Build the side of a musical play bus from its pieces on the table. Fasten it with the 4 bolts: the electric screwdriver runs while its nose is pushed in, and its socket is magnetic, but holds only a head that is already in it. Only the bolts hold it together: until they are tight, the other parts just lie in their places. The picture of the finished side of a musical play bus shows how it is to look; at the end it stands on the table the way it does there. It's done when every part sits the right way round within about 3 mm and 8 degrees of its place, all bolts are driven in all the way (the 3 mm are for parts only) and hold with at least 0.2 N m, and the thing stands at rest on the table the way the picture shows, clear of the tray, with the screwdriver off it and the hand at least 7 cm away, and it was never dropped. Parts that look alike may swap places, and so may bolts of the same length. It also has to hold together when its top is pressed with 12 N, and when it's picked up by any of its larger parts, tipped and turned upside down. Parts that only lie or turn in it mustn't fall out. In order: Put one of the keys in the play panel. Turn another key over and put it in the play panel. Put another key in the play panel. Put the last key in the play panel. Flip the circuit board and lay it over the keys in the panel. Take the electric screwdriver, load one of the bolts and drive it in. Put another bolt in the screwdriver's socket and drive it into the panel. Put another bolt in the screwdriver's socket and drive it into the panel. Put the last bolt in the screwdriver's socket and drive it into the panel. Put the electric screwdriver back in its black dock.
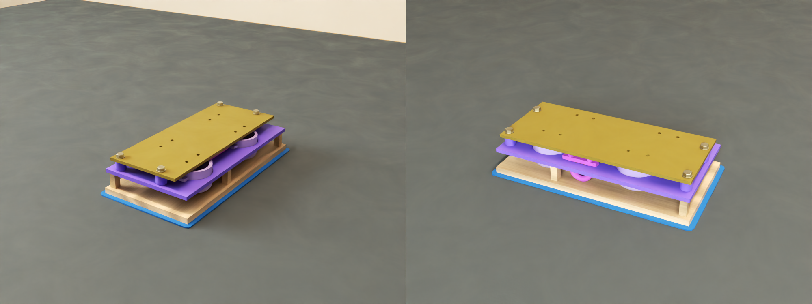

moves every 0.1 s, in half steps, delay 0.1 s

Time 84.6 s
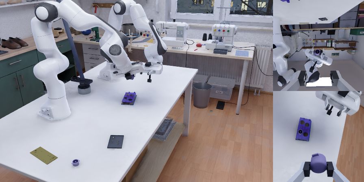C525 R490643621528573562595472489030e379542615 L512657661457506410590498457046e482554751

R516496562564510492500 L487500477494500506500
R524516555561510491500 L490502487
R534536552557508491500
R541548548553506493500 L498500497
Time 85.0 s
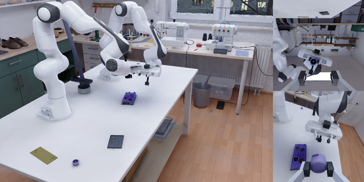C525 R493641634538538584592476470030e386543612 L509657656457499410590500457046e484557748

R541556548545504495500
R538554543537504498500
R531544535529502498500
R523532526520502498500
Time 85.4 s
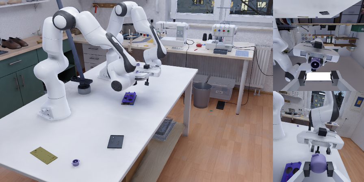C525 R501651644542508591590484460030e408552604 L509657655457500410590500457046e484557748

R517518518
R510508513504502500500
R504502507
hold
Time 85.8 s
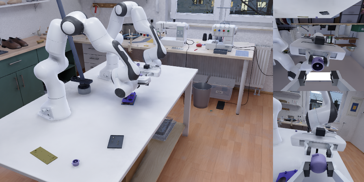C525 R505655648542499591590486458030e415557602 L509657655457500410590500457046e484557748

hold
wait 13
L498500497
L494500494503500501500
L490500487
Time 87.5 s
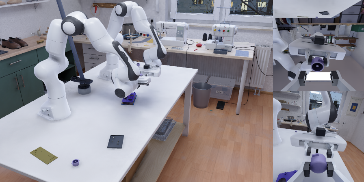C525 R505656649543499590590487458030e416557602 L509657655457500410590500457046e484557748

L489500481
L487500480
L490500483502500499500
L493500488
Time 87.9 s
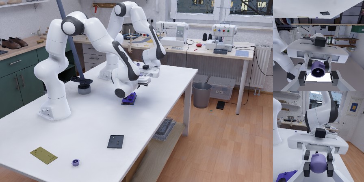C525 R505656649543499590590487458030e416557602 L507657652457500410590501457046e484557747

L496500493
L498500497
hold
hold
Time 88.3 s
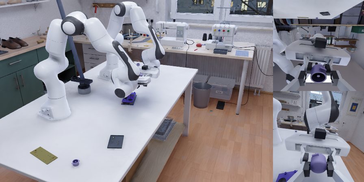C525 R505656649543499590590487458030e416557602 L506657650457501410590501457046e483557746

L500500500500500500474
hold
hold
hold
hold
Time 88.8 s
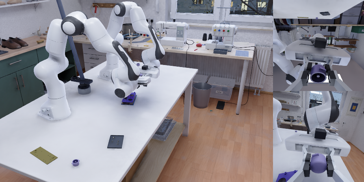C525 R505656649543499590589487457030e416557602 L506657650457501410590501457031e483557746

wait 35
R500500500500498500516
hold
hold
hold
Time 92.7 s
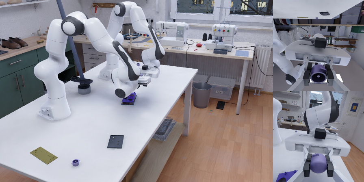C525 R505656649542499591590487458036e416557602 L506657650458501409591501458030e483557746

hold
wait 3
R499500498
R496500493 L499500503
R492500482 L502500508
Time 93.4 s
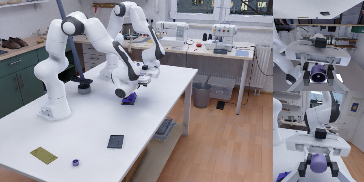C525 R505656649542499591590487458046e416557602 L506657650457501410590501457030e483557746

R488500470497500499500 L506500510501500497500
R487500457495500496500 L507502512501502493500
R487502443491498491500 L502504512504502486500
R487504427483498486500 L500508512507504476500
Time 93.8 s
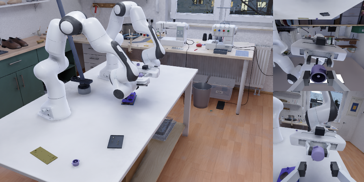C525 R503656643542500591590485458046e414556601 L506657652457503410590499457030e483556747

R489506415472496479500 L493512508512506464500
R495508404464492472500 L489518504514508456500
R502510396459490468500 L483522498517510447500
R502512392455490463500 L481526495518514442500
